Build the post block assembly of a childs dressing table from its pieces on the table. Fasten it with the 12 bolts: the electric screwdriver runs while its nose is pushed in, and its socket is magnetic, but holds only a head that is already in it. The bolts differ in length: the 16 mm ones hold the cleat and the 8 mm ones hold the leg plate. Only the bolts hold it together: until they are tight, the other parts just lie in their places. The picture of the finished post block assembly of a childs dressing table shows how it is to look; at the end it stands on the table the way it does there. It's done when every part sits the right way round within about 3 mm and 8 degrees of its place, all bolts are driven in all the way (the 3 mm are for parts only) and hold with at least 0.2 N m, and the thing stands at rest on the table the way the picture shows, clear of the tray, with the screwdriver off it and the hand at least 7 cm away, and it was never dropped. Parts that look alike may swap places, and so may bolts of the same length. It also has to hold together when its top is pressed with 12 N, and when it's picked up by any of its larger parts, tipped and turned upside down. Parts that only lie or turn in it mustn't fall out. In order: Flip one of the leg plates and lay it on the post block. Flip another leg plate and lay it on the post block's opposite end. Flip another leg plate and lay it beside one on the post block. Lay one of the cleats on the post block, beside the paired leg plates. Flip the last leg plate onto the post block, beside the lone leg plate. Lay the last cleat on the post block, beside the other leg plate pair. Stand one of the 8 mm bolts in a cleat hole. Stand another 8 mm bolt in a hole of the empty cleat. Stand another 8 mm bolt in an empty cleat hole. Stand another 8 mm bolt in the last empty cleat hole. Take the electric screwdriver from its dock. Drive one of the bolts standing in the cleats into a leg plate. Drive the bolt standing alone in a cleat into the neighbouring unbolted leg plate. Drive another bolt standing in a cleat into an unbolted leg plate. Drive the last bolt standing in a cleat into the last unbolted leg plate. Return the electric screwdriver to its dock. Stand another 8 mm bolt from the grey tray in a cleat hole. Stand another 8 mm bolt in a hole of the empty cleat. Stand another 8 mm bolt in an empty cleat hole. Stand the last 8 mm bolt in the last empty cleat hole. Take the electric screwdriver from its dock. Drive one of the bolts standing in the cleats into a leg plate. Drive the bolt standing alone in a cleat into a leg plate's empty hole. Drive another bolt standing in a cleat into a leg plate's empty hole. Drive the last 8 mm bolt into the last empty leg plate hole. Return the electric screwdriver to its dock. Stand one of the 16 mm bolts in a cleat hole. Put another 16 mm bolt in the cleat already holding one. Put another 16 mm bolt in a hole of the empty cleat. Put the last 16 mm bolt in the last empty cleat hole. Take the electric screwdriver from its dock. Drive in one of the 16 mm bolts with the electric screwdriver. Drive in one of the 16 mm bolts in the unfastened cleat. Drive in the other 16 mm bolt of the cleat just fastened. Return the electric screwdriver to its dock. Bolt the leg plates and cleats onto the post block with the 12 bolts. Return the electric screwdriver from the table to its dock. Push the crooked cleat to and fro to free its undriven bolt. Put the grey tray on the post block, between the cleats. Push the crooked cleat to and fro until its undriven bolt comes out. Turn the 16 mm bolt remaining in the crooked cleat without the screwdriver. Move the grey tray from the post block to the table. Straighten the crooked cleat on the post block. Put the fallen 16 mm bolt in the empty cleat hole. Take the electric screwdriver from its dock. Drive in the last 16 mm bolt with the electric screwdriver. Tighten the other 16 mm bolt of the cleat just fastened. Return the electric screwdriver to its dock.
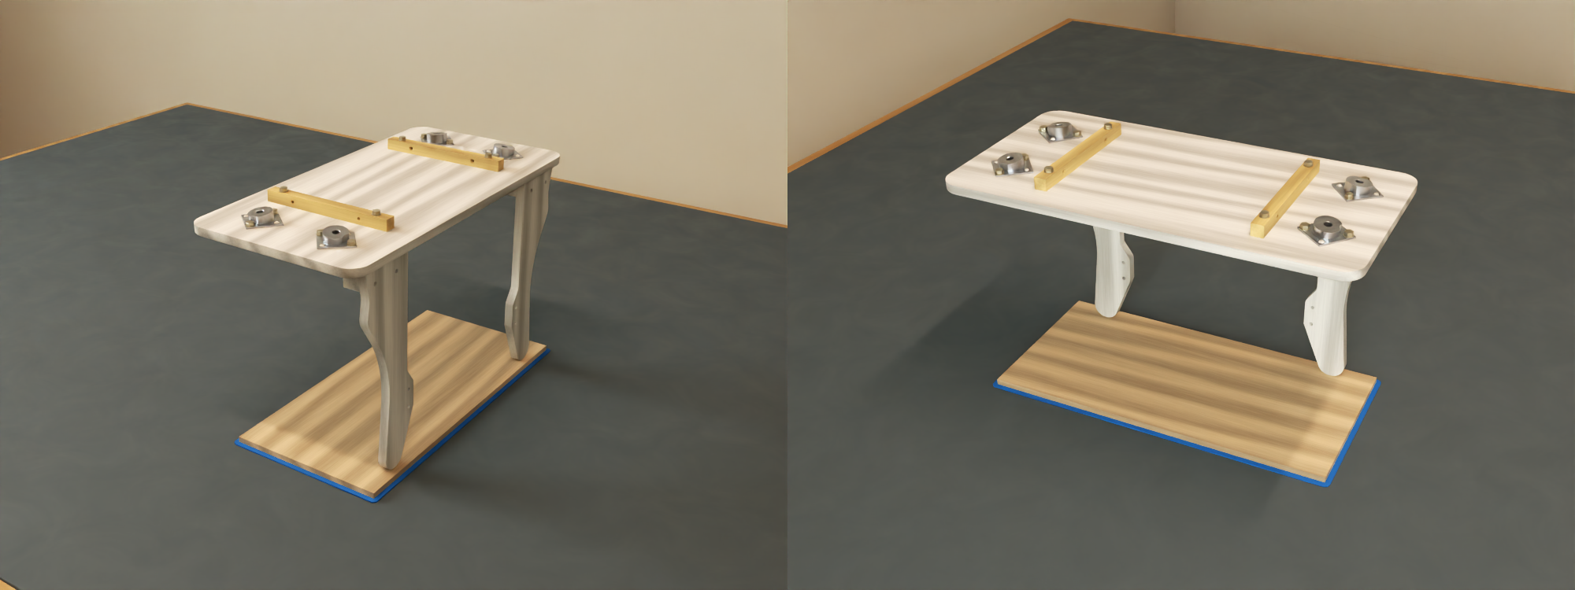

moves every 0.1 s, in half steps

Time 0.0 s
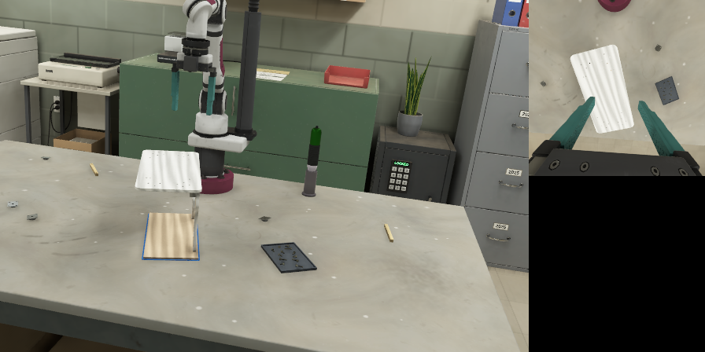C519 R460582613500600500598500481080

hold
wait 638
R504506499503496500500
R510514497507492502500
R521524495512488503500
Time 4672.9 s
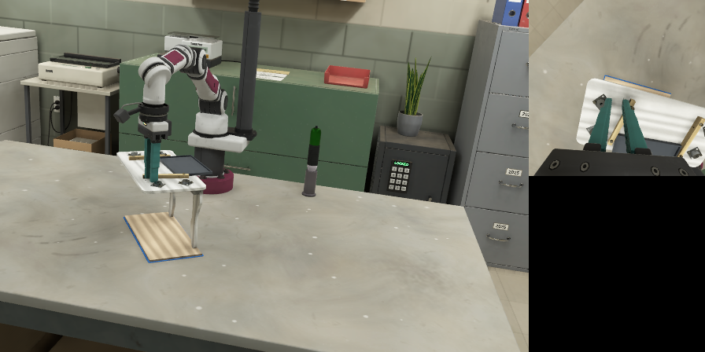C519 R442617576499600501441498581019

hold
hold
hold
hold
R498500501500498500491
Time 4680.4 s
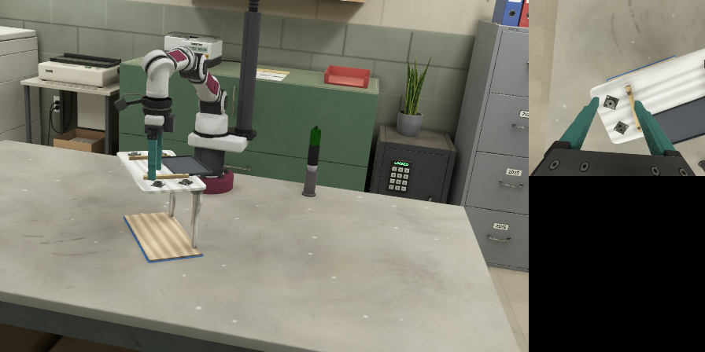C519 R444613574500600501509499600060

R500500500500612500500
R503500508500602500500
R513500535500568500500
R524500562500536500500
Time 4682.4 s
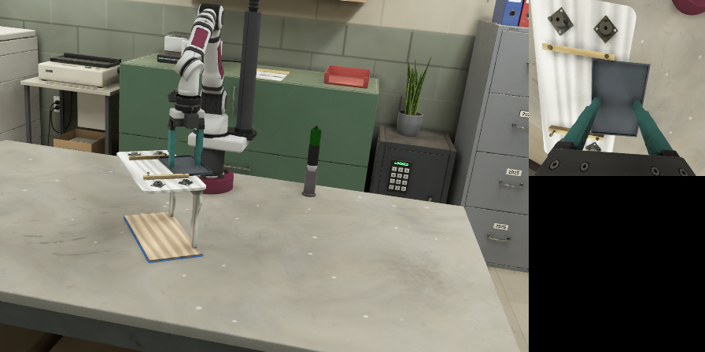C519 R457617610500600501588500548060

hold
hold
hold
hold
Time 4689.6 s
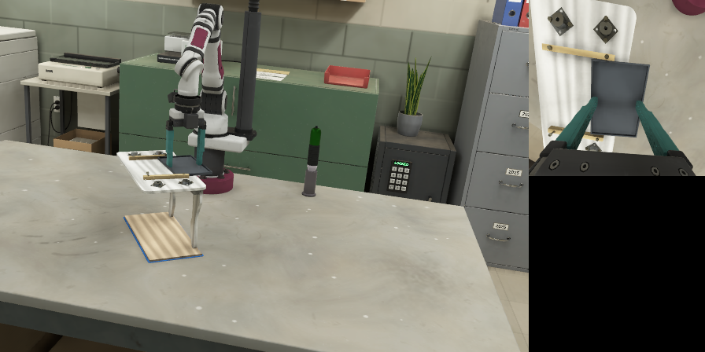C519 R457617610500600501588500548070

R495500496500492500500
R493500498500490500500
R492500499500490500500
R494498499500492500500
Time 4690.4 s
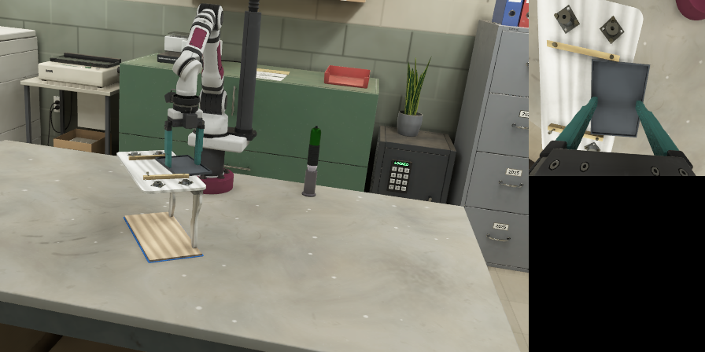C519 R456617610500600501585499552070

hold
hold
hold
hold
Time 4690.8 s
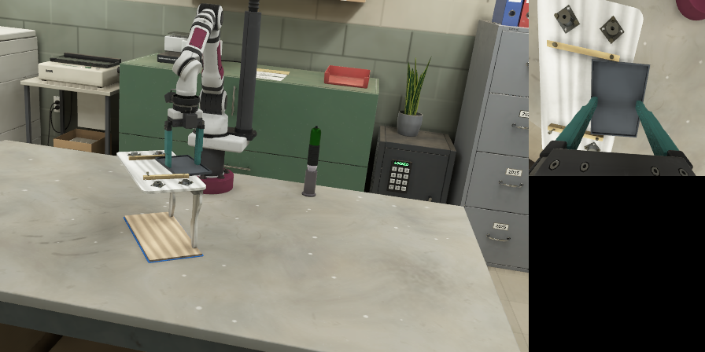C519 R456617610500600501585499552070

hold
hold
hold
R494500499500492500490
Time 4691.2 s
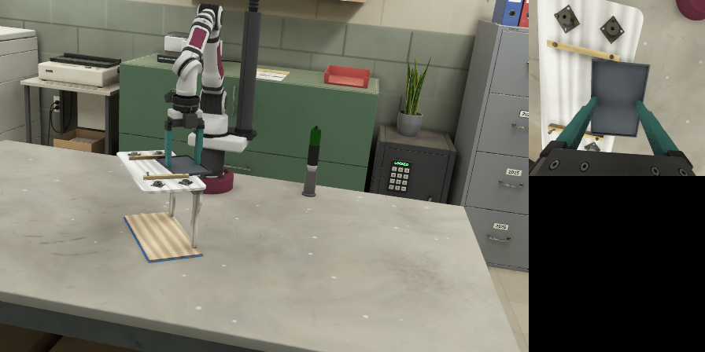C519 R456617610500600501585499552070

hold
hold
hold
R500498500
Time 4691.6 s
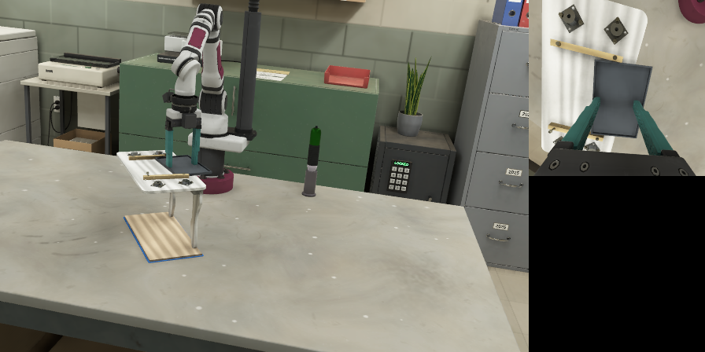C519 R455617610500600501584499555060

R500492500
R501484502
R500478500
R500478500500498500500
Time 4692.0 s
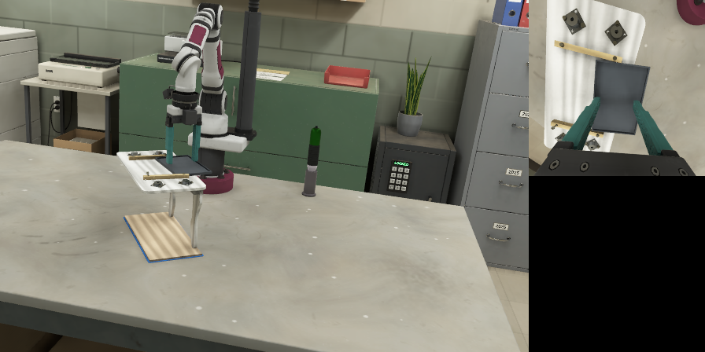C519 R456614610500600501583499555060

R500486500500464500500
R500494500500420500460
R499498498500394500460
R499500498500388500460
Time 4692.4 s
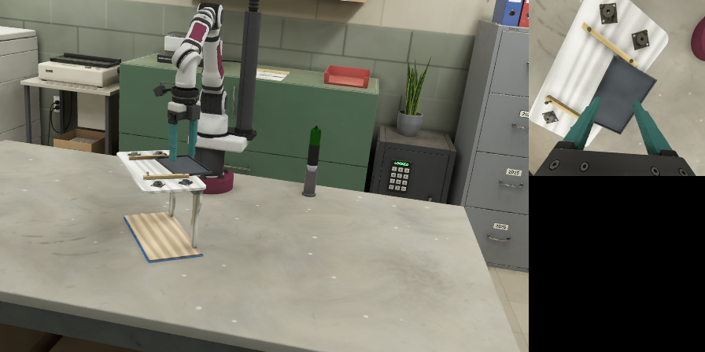C519 R455612610500600501549499587052

R500502500500388500460
R500502497500390500462
R490500473500416500500
R474500442500448500500
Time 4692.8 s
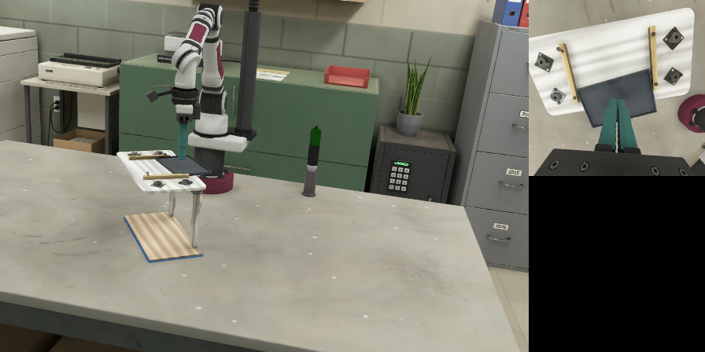C519 R455612607500600502477498597000

R467500425498468501500
R464502422497472500500
R466502421497472500500
R463500420498472501500
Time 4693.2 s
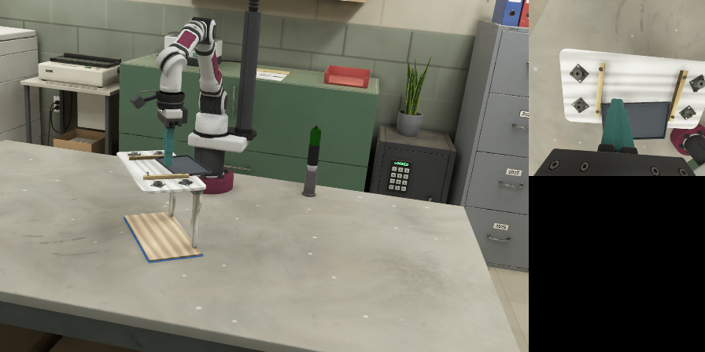C519 R449613593500600502458498591000

R464500417497474502500
R468500419496474501500
R478500444497482500500
hold
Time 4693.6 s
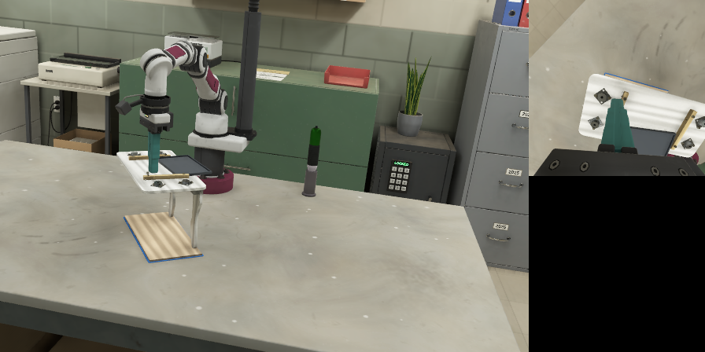C519 R443612577499600502441498581000

R497508492
R498516497
R500518497
R502516499
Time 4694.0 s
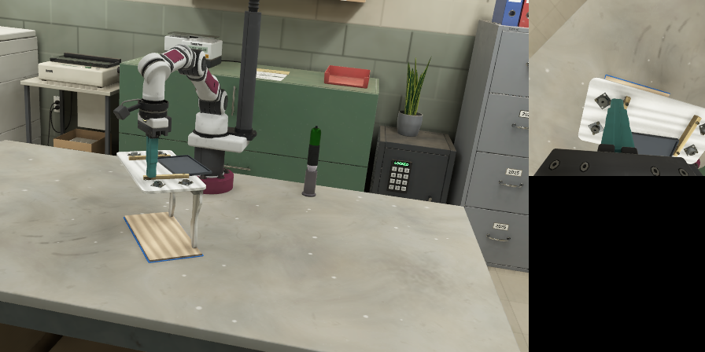C519 R442615576499600501440499580000

R500512500
R499508498
R499504498
hold
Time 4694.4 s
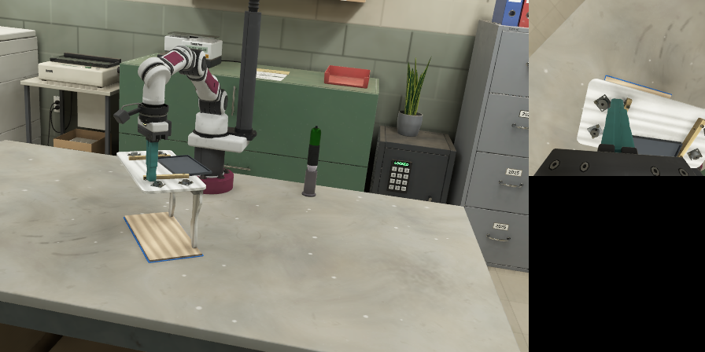C519 R442617576499600501441499580000

hold
hold
hold
hold
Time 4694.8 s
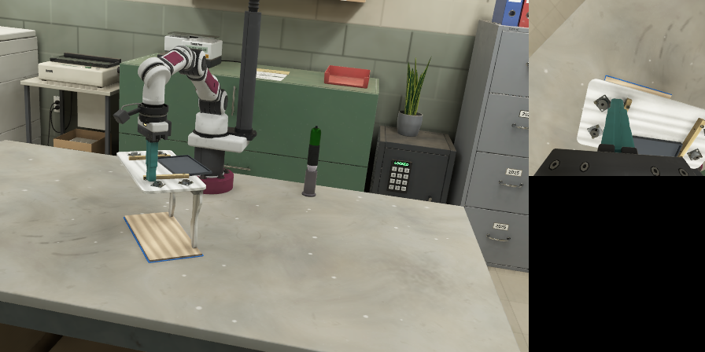C519 R442617576499600501441499580000

hold
hold
R500500500500500500528
hold
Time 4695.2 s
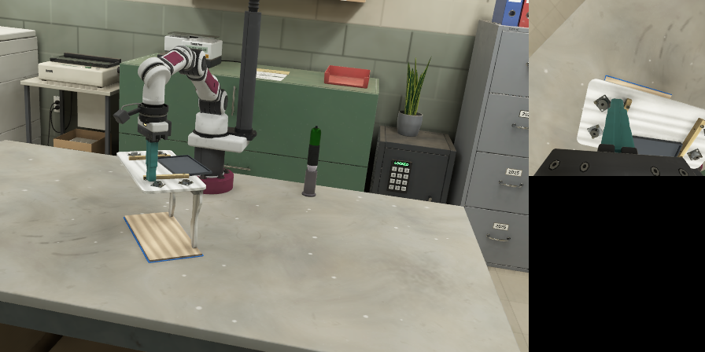C519 R442617576499600501441499580000

hold
hold
R500502500
hold
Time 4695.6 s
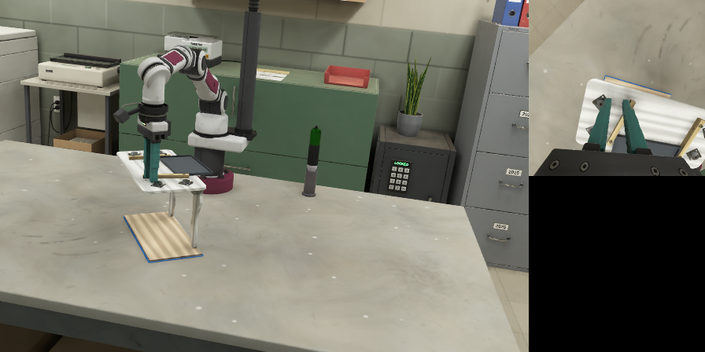C519 R442617576499600501441499580020

hold
hold
hold
hold
hold
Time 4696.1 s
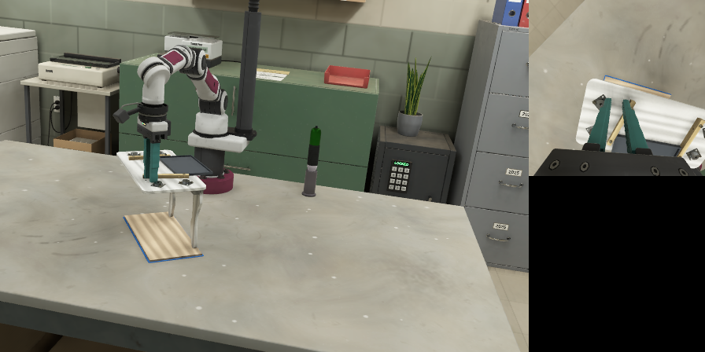C519 R441617576499600501441499580020

hold
hold
hold
hold
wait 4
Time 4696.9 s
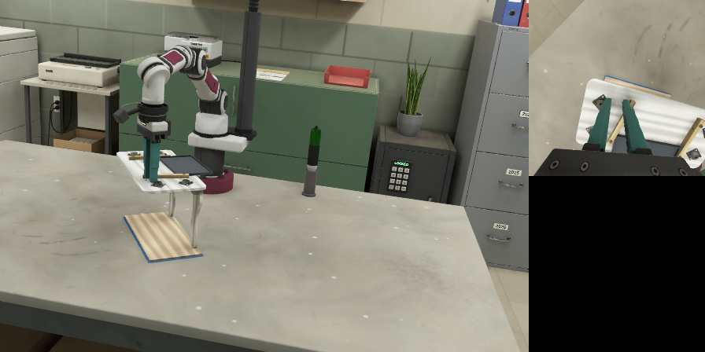C519 R441617576499600501441499580020

hold
hold
hold
hold
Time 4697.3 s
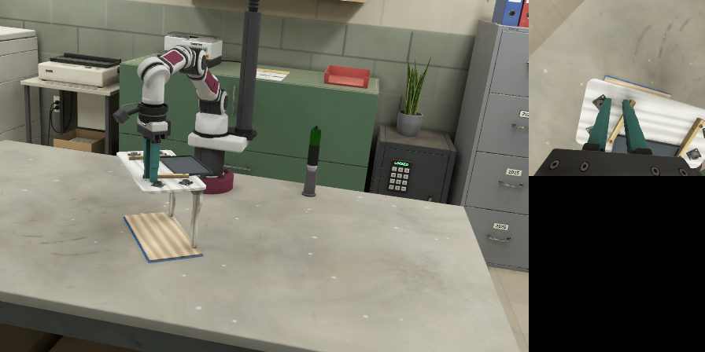C519 R441617576499600501440499580020

hold
hold
hold
hold
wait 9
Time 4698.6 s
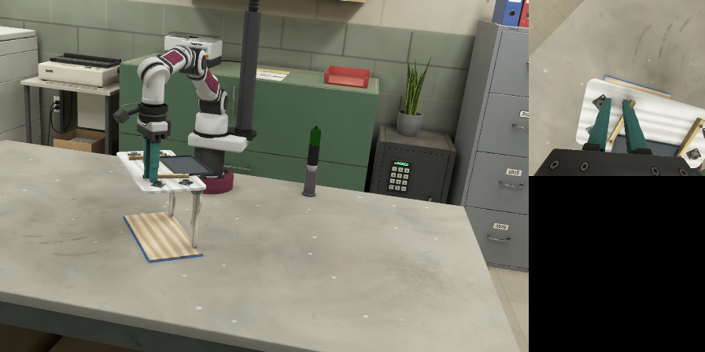C519 R441617576499600501440499580020

hold
hold
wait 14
R500502500
hold
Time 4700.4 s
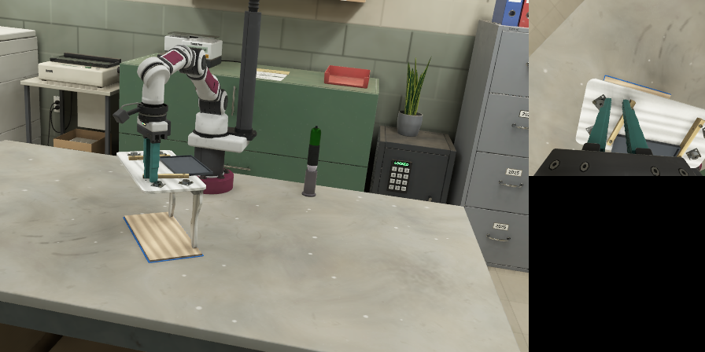C519 R441617576499600501440499580020

R498502501
hold
hold
hold
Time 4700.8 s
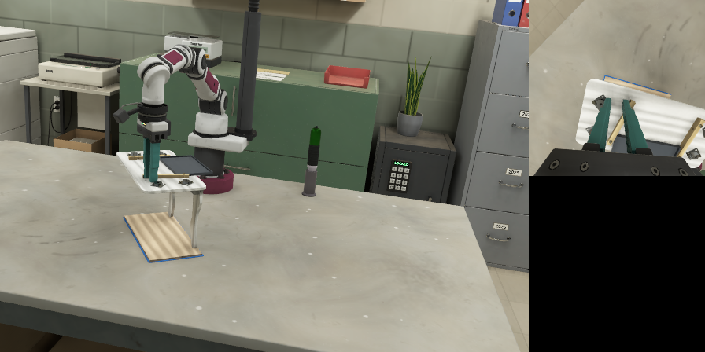C519 R441617576499600501441499580020

hold
hold
hold
hold
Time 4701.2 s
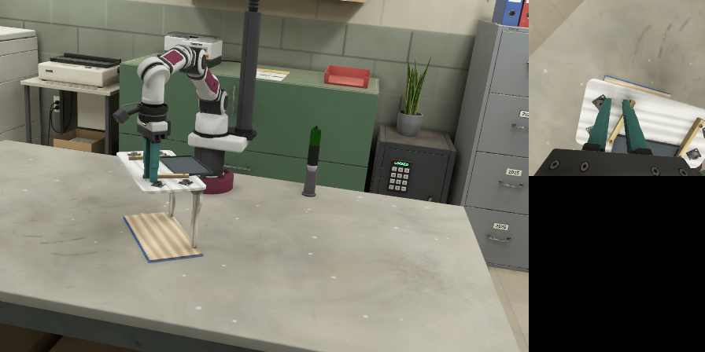C519 R441617576499600501441499580020

hold
hold
hold
hold
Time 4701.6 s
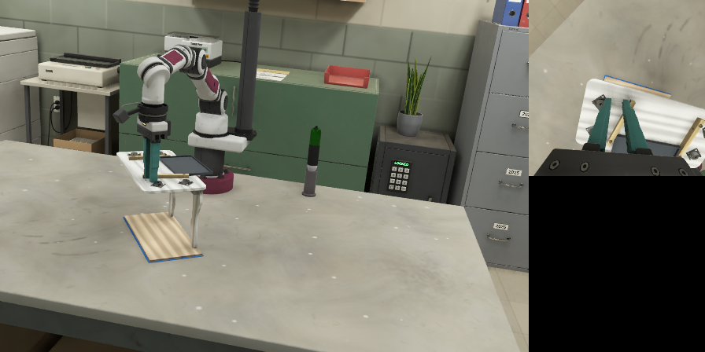C519 R441617576499600501441499580020

hold
hold
hold
hold
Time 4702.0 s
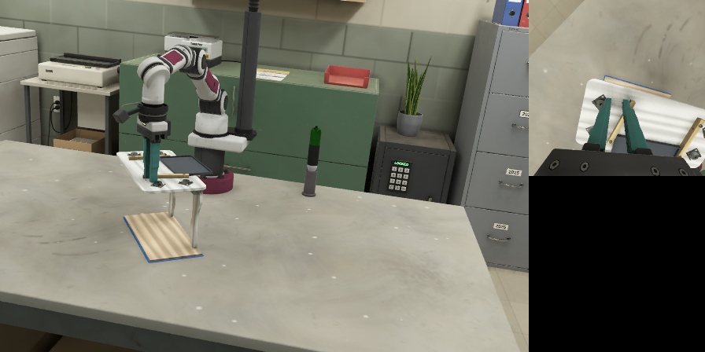C519 R441617576499600501441499580020

hold
hold
hold
hold
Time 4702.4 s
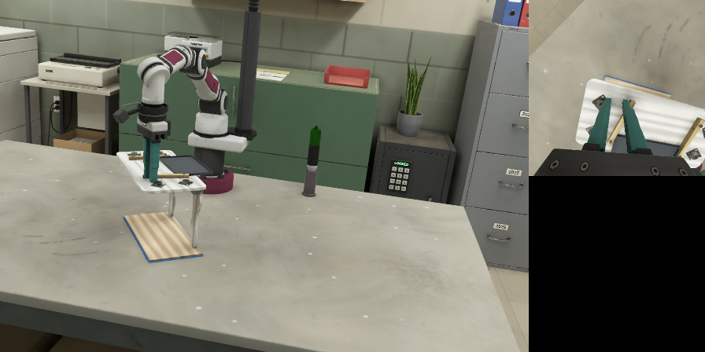C519 R441617576499600501441499580020

hold
hold
hold
hold
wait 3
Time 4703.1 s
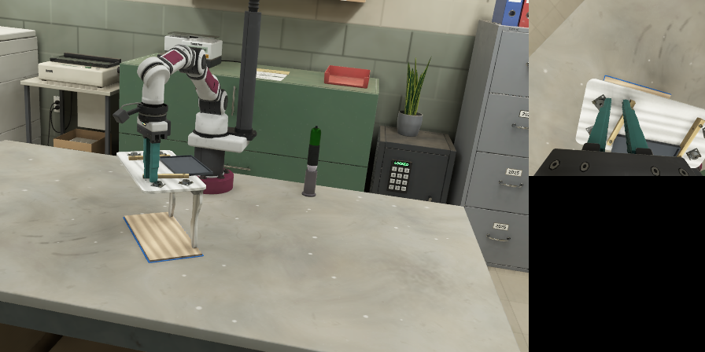C519 R441617576499600501441499580020

hold
hold
hold
hold
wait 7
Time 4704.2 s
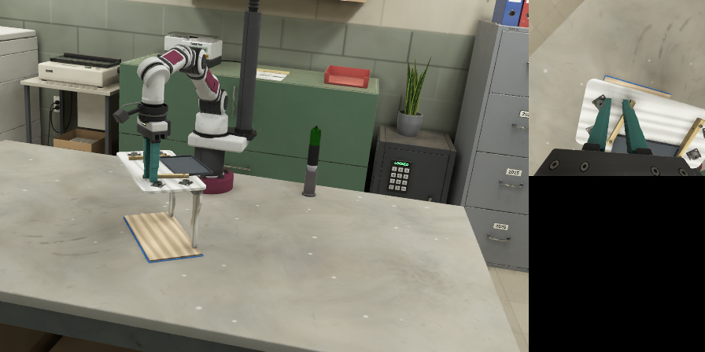C519 R441617576499600501441499580020

hold
hold
hold
hold
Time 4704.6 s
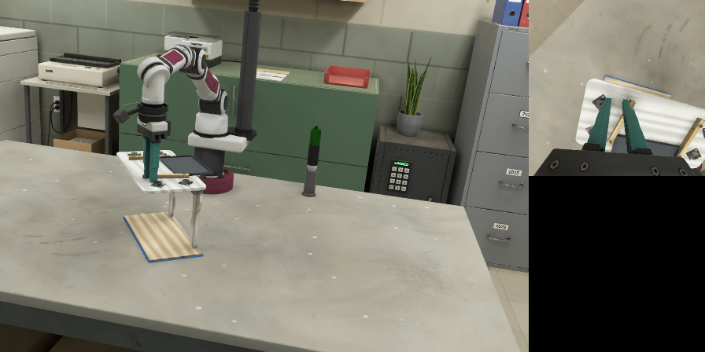C519 R441617576499600501441499580020

hold
hold
hold
hold
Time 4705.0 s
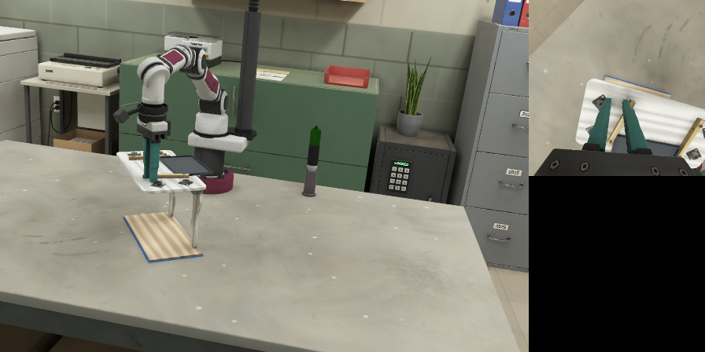C519 R441617576499600501440499580020

hold
hold
hold
hold
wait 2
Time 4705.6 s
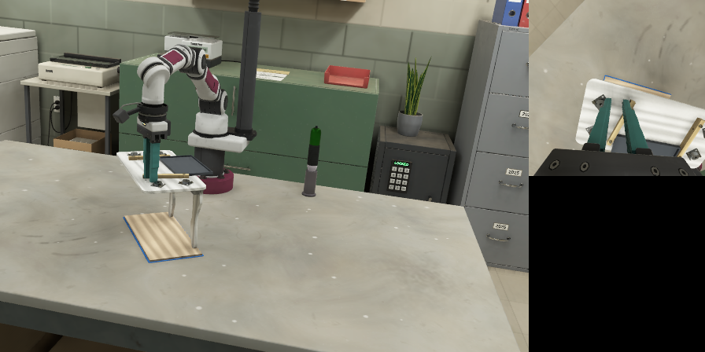C519 R441617576499600501440499580020

hold
hold
R498502501500500500489
hold
